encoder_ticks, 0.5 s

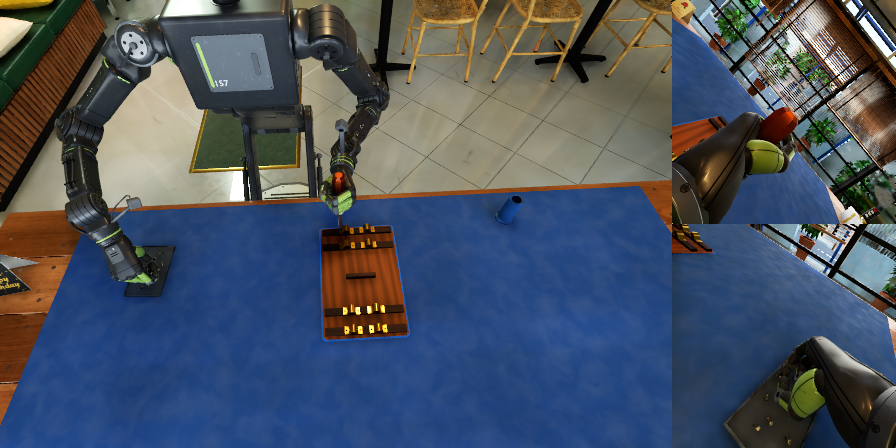R joints 21 52 -30 100 62 -53 11, 479 -255 19, -8 24 -97, 95 30 0, 0, tips 18 39 106, 20 52 108, 7 44 64, -10 42 57, -22 41 52. L joints -25 27 -5 133 -38 -14 145, 416 188 200, 68 -73 3, -73 -68 -10, 0, tips 35 -63 103, 20 -37 69, 5 -36 69, -9 -32 65, -22 -30 62. Torso joints 391. Base. Camera 860 225 824, -53 0 -85, 4 100 -2
2287,2639,1701,3187,2755,1442,2179,0,18,39,106,20,52,108,7,44,64,-10,42,57,-22,41,52,1762,2359,1987,3562,1616,1884,3699,0,35,-63,103,20,-37,69,5,-36,69,-9,-32,65,-22,-30,62,391,0,0,2048

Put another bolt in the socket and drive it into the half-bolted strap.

2287,2638,1701,3184,2756,1443,2176,0,18,44,104,20,48,106,7,44,65,-11,42,57,-21,41,52,1762,2365,1984,3565,1619,1877,3697,0,35,-66,102,21,-47,57,5,-46,58,-11,-43,52,-23,-40,46,391,0,0,2048
